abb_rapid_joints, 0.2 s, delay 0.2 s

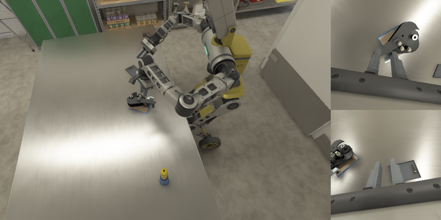R joints 64 61 -67 124 -135 47 -140, 512 -152 910, 73 42 -54, 51 -86 2, 20. L joints 98 38 -86 97 -93 97 -95, 487 171 932, 16 8 -98, 45 -89 0, 23. Torso joints 305. Base. Camera 420 836 1743, -5 -55 -83, -100 9 0
T_ROB_R: MoveAbsJ [63.8,61.5,-67.4,123.6,-134.5,47.4,-140.2], vmax, fine, tool0;
T_ROB_R: g_MoveTo 19.6;
T_ROB_L: MoveAbsJ [98.0,38.4,-86.0,97.3,-92.9,97.1,-95.1], vmax, fine, tool0;
T_ROB_L: g_MoveTo 23.4;
Set_torso [305.0];
Set_base [0.0,0.0,0.0];

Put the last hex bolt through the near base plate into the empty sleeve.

T_ROB_R: MoveAbsJ [65.1,56.0,-68.4,120.4,-133.2,47.6,-143.1], vmax, fine, tool0;
T_ROB_L: MoveAbsJ [98.0,43.7,-85.8,100.8,-92.6,98.0,-93.3], vmax, fine, tool0;
Set_base [0.0,0.0,-6.6];
